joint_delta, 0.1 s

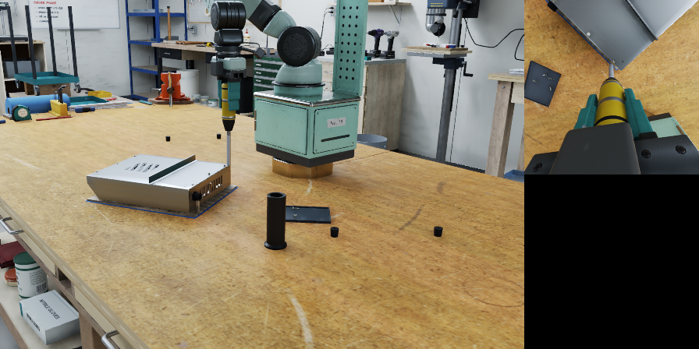R joints 55 51 87 138 117 -60 -101, 302 27 999, 0 0 -100, -7 -100 0, 36. Camera 1094 1133 1217, -61 -74 -29, -78 63 1

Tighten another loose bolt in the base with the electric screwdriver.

R497502493502494504504490
